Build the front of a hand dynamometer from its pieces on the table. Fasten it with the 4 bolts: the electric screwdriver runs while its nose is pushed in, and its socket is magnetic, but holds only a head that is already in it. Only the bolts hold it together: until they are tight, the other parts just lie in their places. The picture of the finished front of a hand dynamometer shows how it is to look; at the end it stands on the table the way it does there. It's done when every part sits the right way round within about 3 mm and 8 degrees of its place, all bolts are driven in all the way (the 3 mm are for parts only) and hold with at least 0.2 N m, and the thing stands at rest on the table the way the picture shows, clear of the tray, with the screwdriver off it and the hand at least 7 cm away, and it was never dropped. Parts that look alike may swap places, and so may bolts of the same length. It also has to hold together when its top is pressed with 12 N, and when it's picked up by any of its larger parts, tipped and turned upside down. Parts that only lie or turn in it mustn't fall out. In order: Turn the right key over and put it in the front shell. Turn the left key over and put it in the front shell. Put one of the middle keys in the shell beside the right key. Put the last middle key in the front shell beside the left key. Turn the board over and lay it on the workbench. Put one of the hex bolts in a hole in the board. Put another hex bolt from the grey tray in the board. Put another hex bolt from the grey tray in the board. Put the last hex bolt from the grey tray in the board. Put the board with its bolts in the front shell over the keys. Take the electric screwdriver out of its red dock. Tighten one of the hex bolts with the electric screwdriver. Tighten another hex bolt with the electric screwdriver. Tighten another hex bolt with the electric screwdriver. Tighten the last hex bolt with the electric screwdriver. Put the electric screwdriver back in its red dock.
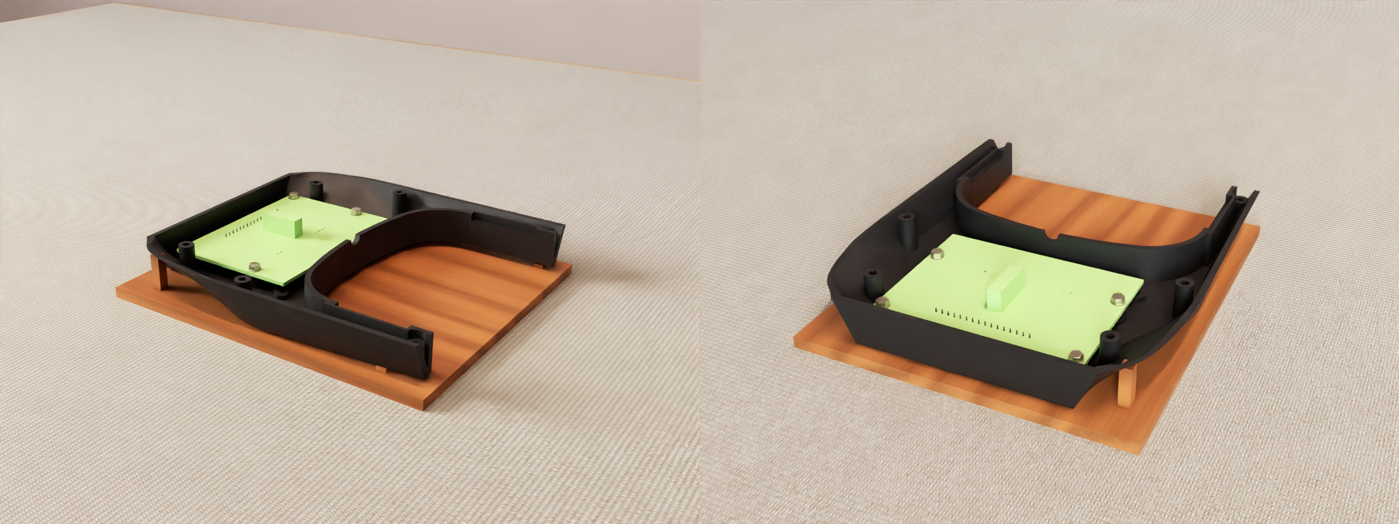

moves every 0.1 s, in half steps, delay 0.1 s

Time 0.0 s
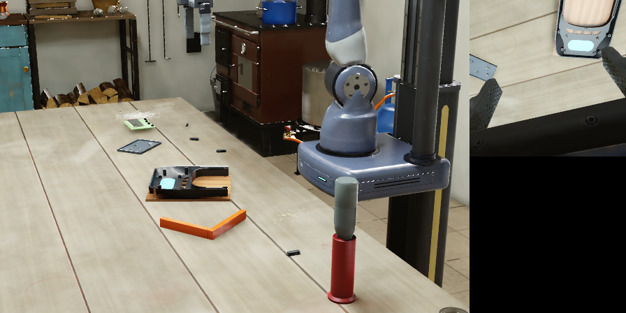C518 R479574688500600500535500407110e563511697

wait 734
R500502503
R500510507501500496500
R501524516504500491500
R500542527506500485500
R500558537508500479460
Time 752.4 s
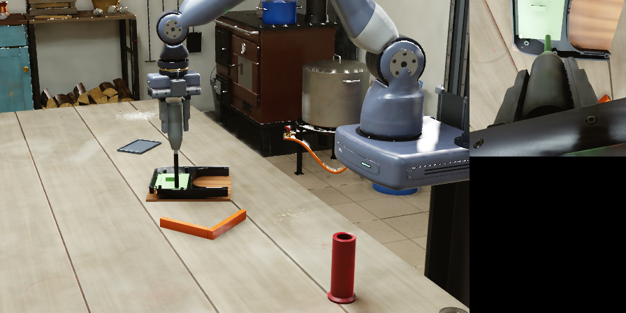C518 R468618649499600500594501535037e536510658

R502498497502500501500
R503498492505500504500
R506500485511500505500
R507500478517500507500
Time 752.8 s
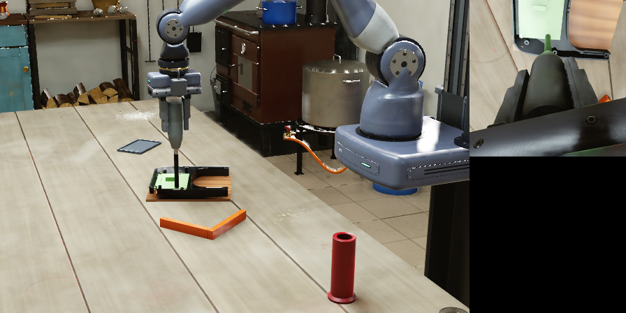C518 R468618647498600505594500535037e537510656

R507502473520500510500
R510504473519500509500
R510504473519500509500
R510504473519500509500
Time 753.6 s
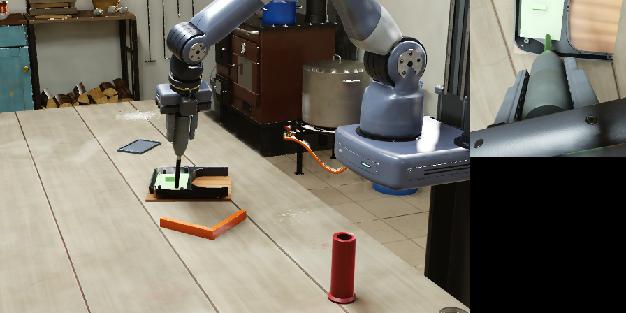C518 R472620637487592536593499536037e539512641

R504498491505500504500
R502494497
R500486503
R502478507
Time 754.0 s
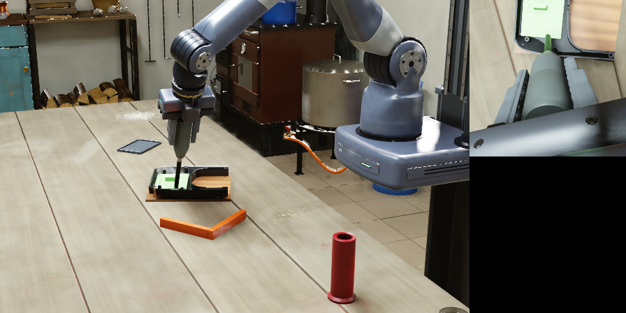C518 R472620635485591539593500535037e540512640

R495472516500500497500
R489470529
R477470548498500499500
R470470565496500499500
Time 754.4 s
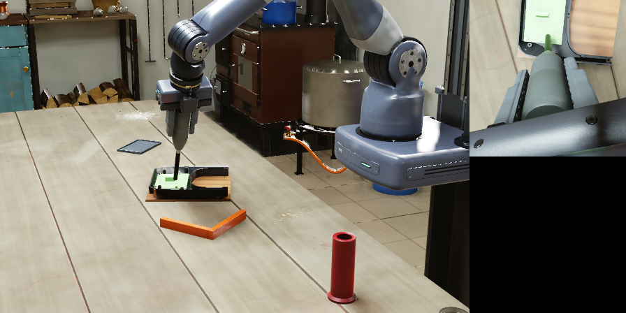C518 R470614641486591539593499535037e541510644

R467476572496500499500
R468482571496500499500
R474488556
R482494541
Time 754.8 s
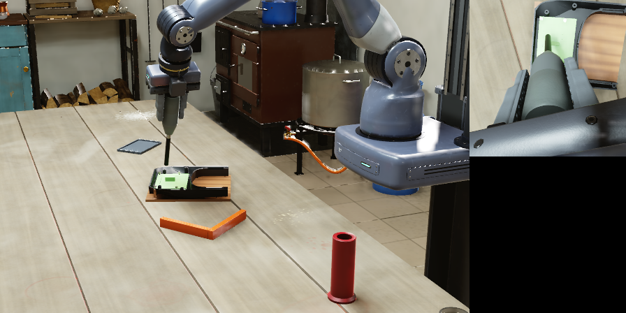C518 R463610655487593536593499536037e539509651

R492498521
R499498509
R502496501
hold
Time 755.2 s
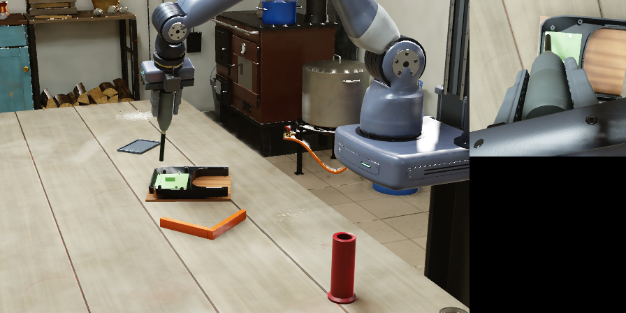C518 R461610658487592536593499536037e538510653

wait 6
R502496501498500499500
hold
R502498501
hold
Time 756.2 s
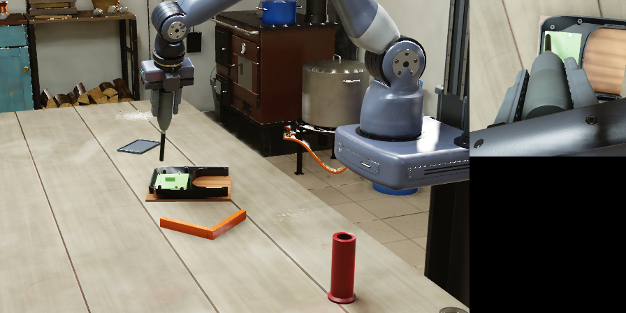C518 R461610658488593535593499536037e538510653

hold
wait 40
R502498501
R500502503
R499506504
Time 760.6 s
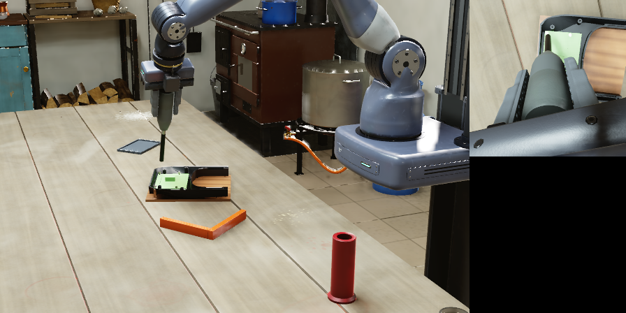C518 R461611658488593535593499536037e538510653

R495512506
R495518506
R497520508
R499518509
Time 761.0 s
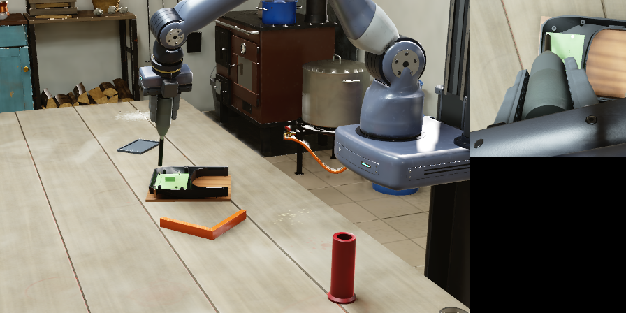C518 R460615659488593535593499535037e535512653

R498514506
R500510503
R502506501
R502502501
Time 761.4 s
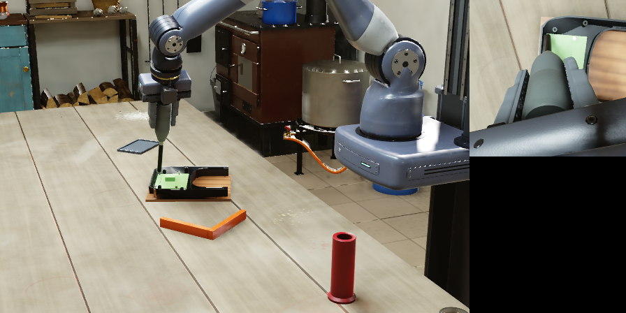C518 R460618660488593535593499535037e533513653

R502500501
R500500503
R502500504
R502498504
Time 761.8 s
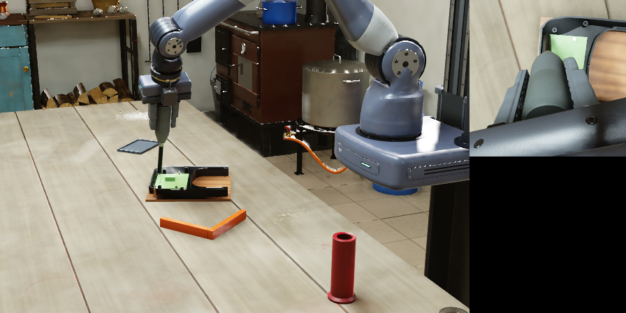C518 R459619660488593535593499536037e533514653

R502498507
R501498508497500500500
R499496512493500500500
R495494516490500497500
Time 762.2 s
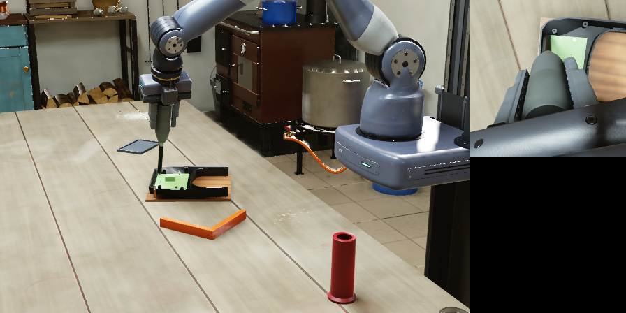C518 R459618662488594532593500536037e533513655

R493494520486500495500
R492494524482500494500
R491494526482500494500
R494496525482500494500
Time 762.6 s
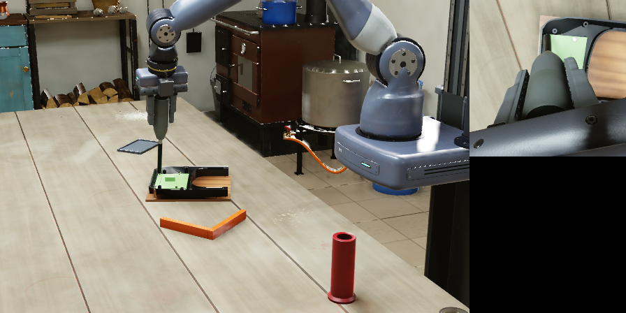C518 R458617666493598519593500536037e532514660

R494496525482500494500
R495496524482500494500
R495496521485500494500
R496496519488500496500
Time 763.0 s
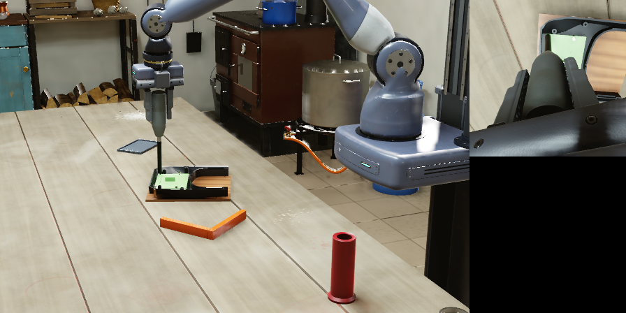C518 R456617671499600505593500536037e530516667

R498496513491500499500
R499496509494500501500
hold
R500496503
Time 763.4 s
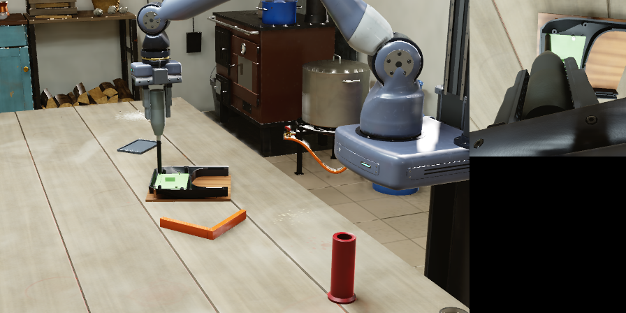C518 R456617673500600500593500536037e529516669

hold
hold
hold
hold
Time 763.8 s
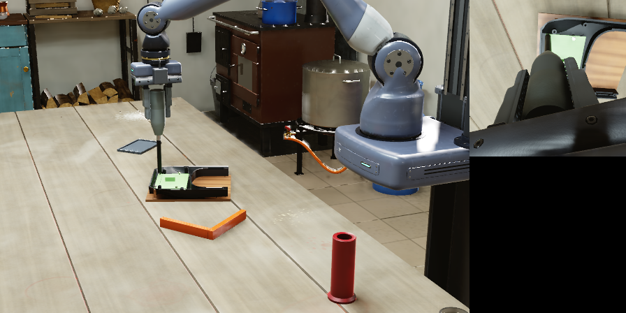C518 R455617673500600500593500536037e529516669

hold
hold
hold
hold
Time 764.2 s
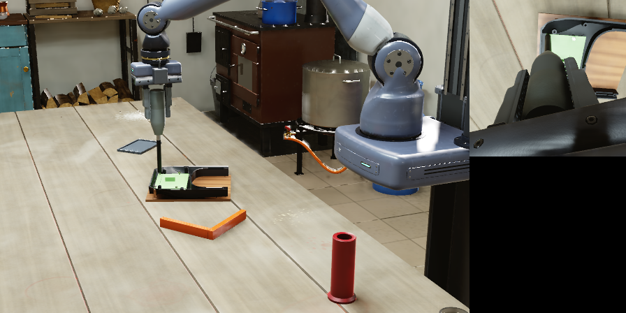C518 R455617673500600500593501536037e529516669

hold
R502498501
R502500501
R500502503
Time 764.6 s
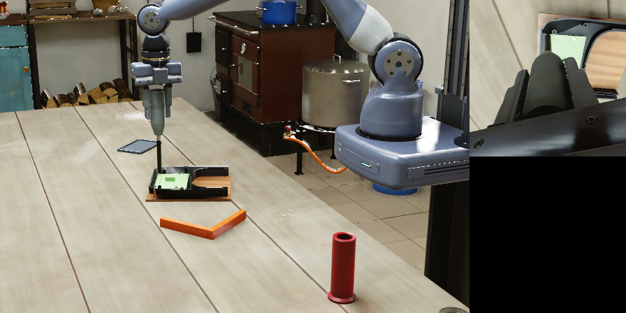C518 R456617673500600500593501536037e529516669

R500504503
R500504503
R500506503502500501500
R500506503
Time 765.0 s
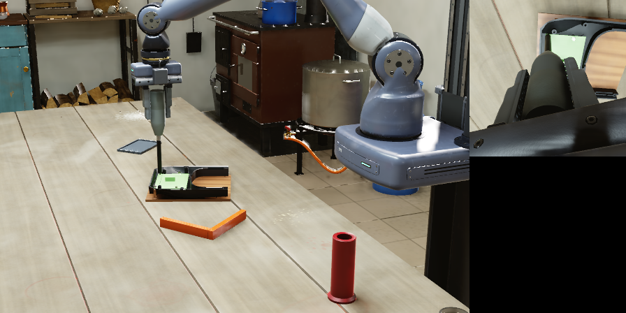C518 R456617673500600499593500536037e529517669

R500506503
R500506500
R500508500
R502508501
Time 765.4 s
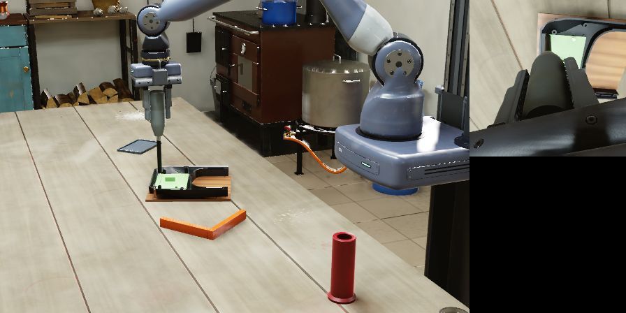C518 R455618673500600499593500536037e529517669

hold
hold
R500506503
R500508503
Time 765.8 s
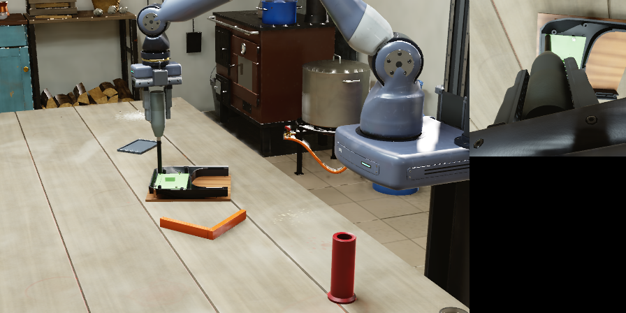C518 R456618673500600499593500536037e529517669

hold
hold
hold
R500508503
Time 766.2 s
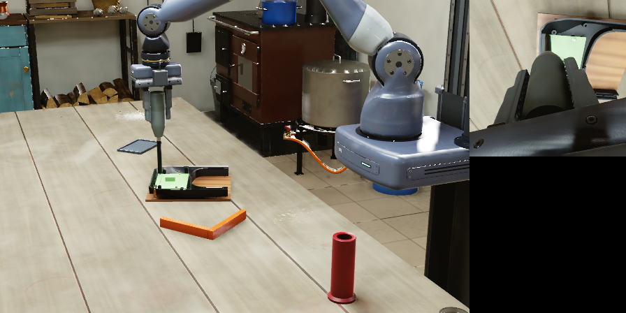C518 R456618673500600499593500536037e529517669

R500508500
hold
R500508503
R500508503
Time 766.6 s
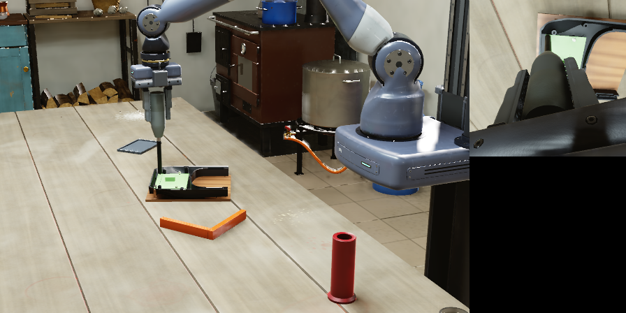C518 R456618673500600499593500536037e528517669

hold
hold
hold
hold
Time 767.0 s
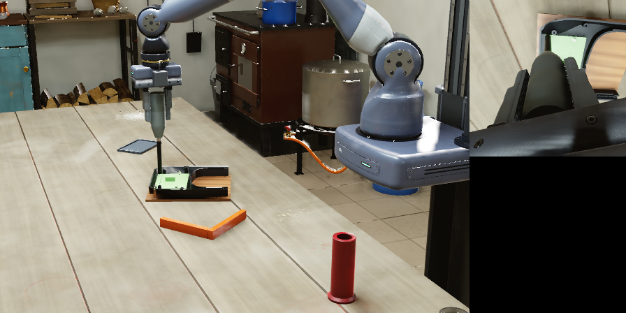C518 R456618673500600499593500536037e528517669

R502508501
hold
hold
hold
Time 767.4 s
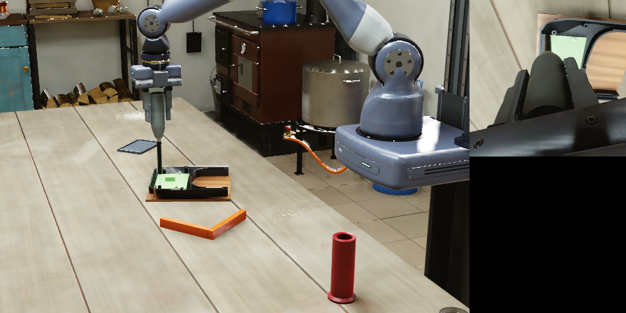C518 R456618673500600499593500536037e528517669

hold
hold
hold
hold
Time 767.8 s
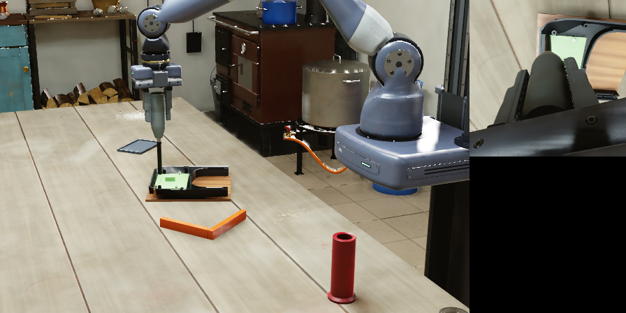C518 R456618673500600499593500536037e528517669

hold
hold
hold
hold
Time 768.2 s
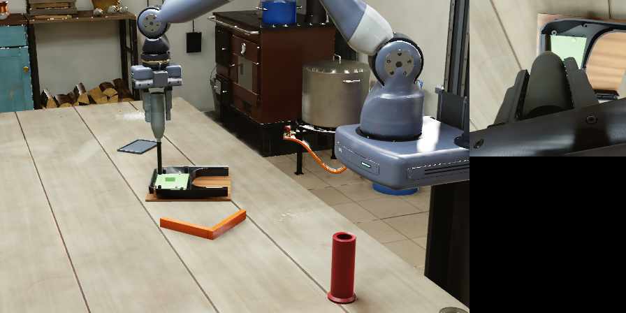C518 R456618673500600499593500536037e528517669

hold
hold
R500506503502502501500
hold
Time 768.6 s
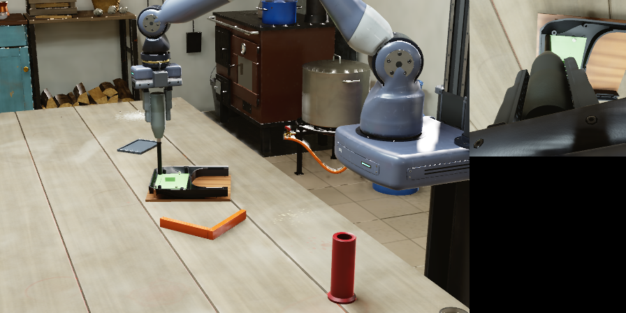C518 R456618673500600499594500535037e528517669

hold
hold
hold
hold
hold
hold
hold
R502506501
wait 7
R502502501
R502500501
R499498504498500499500
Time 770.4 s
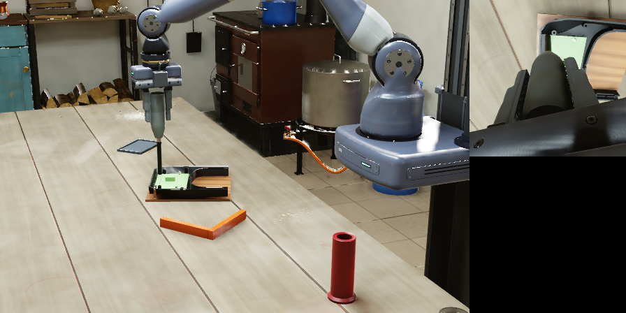C518 R456618673500600499594500535037e529517669

R497498510495500496500
R493500517489500495500
R489500522486500492500
R488502523484500488500
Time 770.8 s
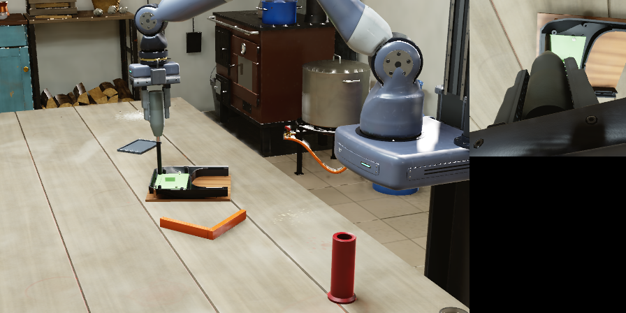C518 R454618676505599490593499536037e525521673

R487502525484500488500
R488504526483500490500
R488504526483500490500
R484506525484500488500
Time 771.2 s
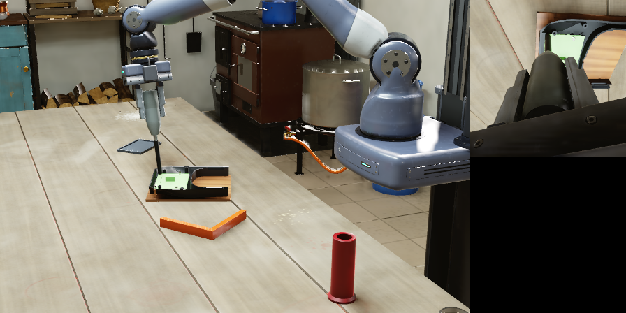C518 R451619681515596476593495536037e519531680

R482506524484500488500
R486506519484500491500
R491502513489502495500
R496498505496502499500
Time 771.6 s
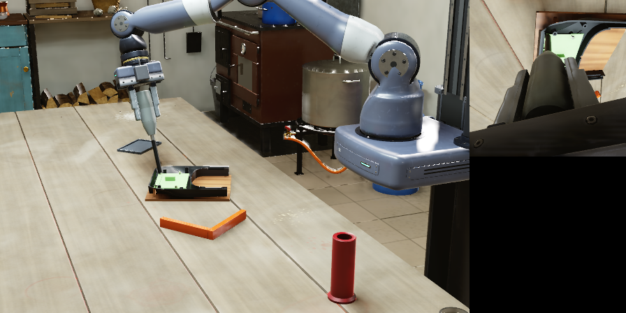C518 R448620685523591466592491537037e513543686

R500494500
R502486497499500502500
R504480498
R512474501
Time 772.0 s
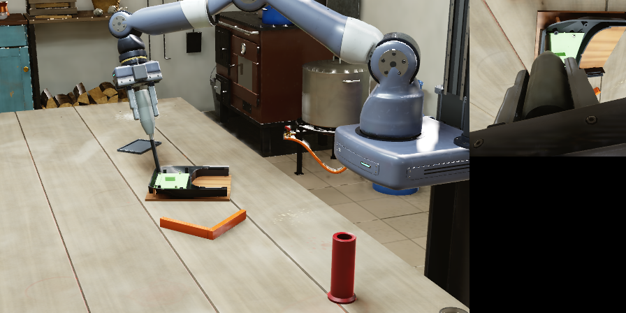C518 R448619686522591465593492537037e513542686

R525470503502500501500
R536470504503500502500
R546474504505500504500
R544480505505500504500
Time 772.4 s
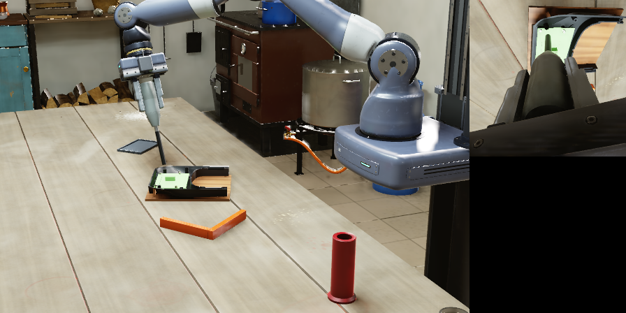C518 R454613686521592467593492537037e520531685

R533484502
R520490500503500500500
hold
R503496500
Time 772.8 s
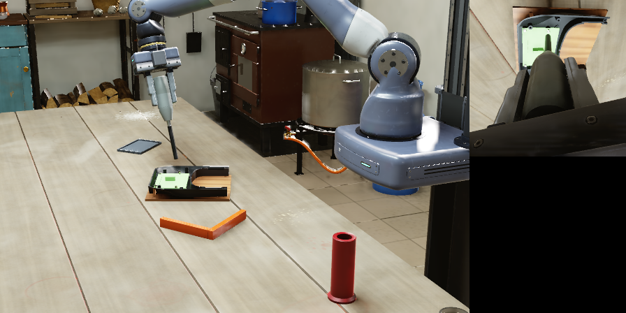C518 R459612687520593469593492536037e523526684

hold
hold
hold
hold
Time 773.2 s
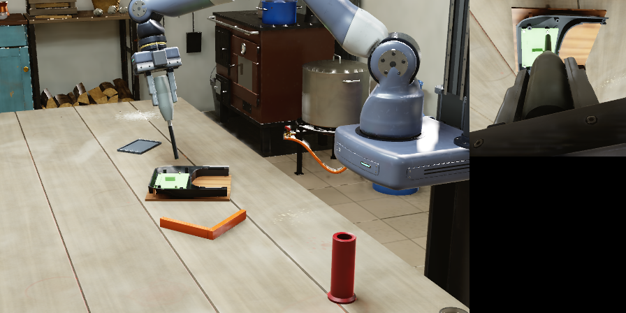C518 R459612687520593469593492536037e523526684

hold
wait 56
R502500501
R503504500
R505510496
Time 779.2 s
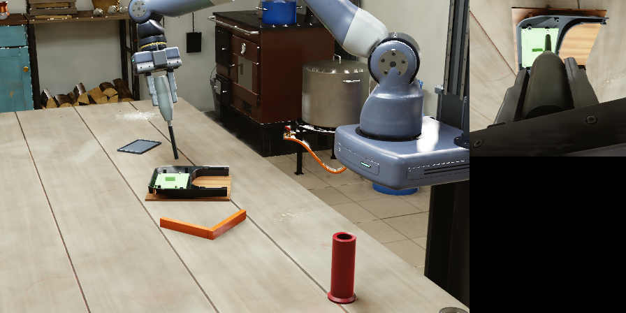C518 R459612687520593469593492536037e523526684

R506514495
R506516492
R506516492
R505514494
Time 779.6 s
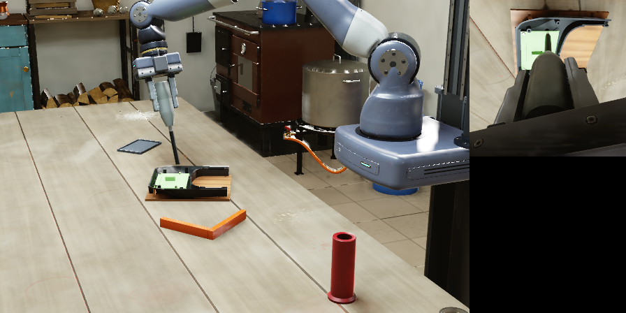C518 R460616685520593469593492536037e523527684

R504508498
R504504498
R503504500
R503502500
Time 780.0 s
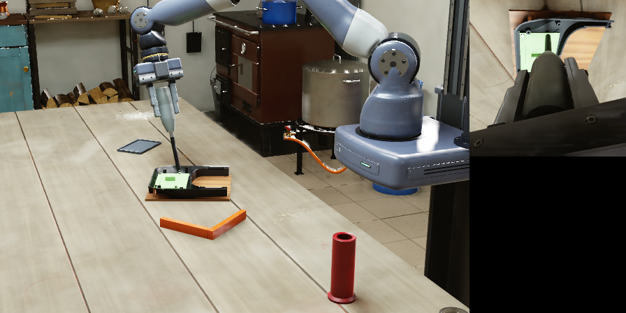C518 R460618685520593469593492536037e522527684

hold
R504496498
hold
R505494494503500502500
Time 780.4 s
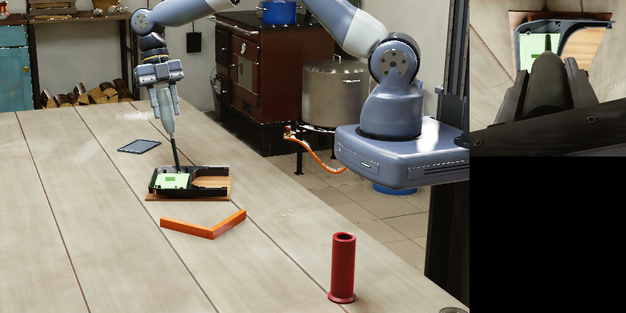C518 R460619684520593469593492536037e522527683

R508492489508500506500
R513490485513500509500
R515490483515500511500
R517490480516500512500
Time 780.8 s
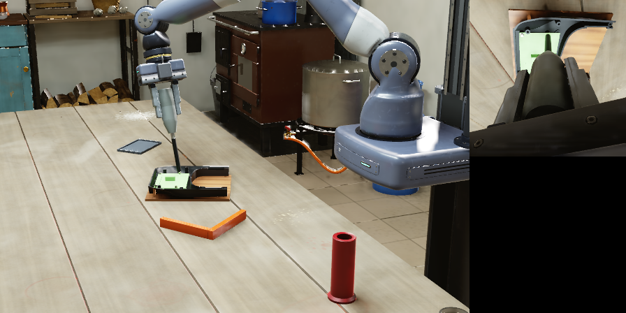C518 R462618682515596475593494536037e527521679

R515490479517500510500
R514492478517498510500
R514494478517498510500
R514494481517500510500
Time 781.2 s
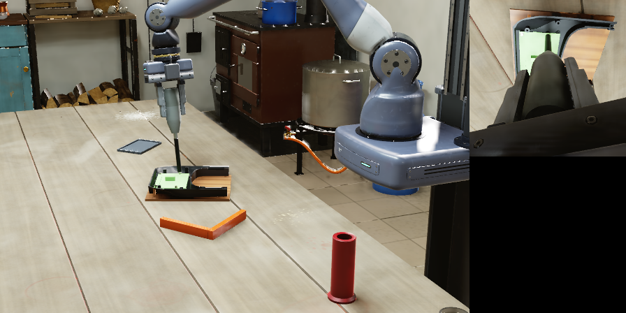C518 R465617677507599489593497536037e533513673

R513496485515500511500
R511496488511500508500
R506494492506500505500
R502496497503500502500
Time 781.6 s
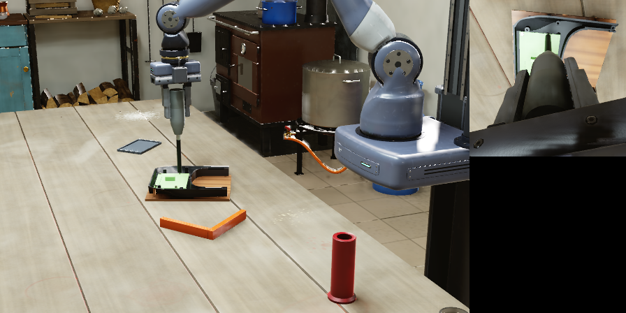C518 R467616674500600499593500536037e537510669

hold
hold
R502496501
hold
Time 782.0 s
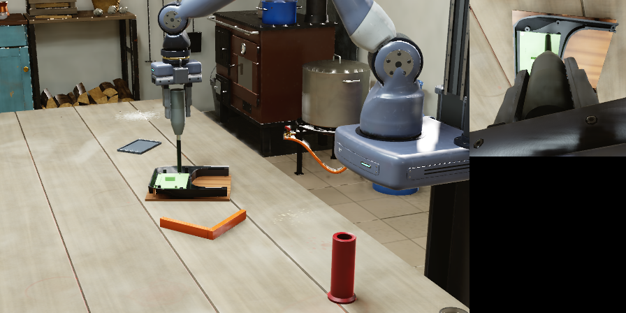C518 R467616674500600500593500536037e537510669

hold
hold
hold
hold
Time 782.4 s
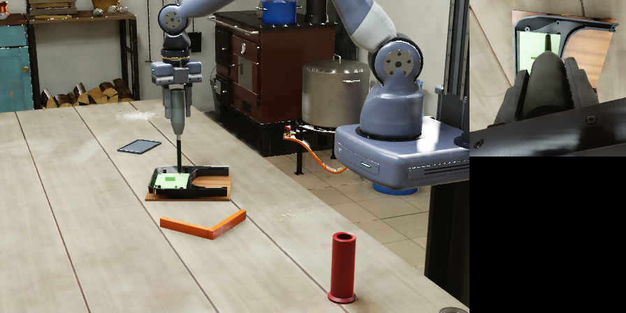C518 R468616674500600499593500536037e537510669

hold
hold
R501498498502500501500
R503500500
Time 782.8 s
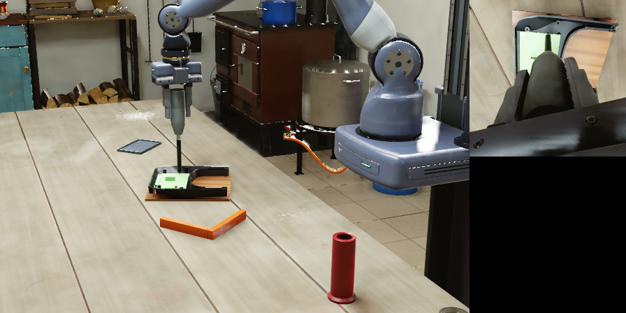C518 R467616674500600500593500536037e537510669

R502502501
R503500502
R503502502
R503504502
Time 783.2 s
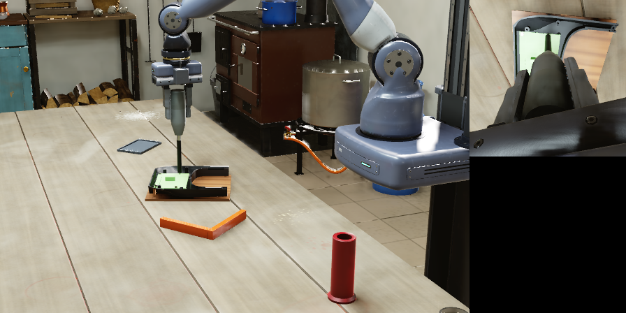C518 R468617674499600500593501536037e537509669

R502506501
hold
R502506501
hold
